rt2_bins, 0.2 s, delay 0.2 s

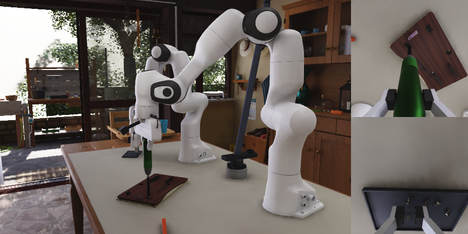R 300 -619 29, 1 0 -100, 48 88 0, 13. L 482 79 222, 2 0 -100, 1 -100 0, 33. Camera 863 1145 487, -42 -90 -14, -90 43 -1

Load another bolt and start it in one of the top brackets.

0 128 128 128 128 128 128 214 128 128 128 128 128 128 255
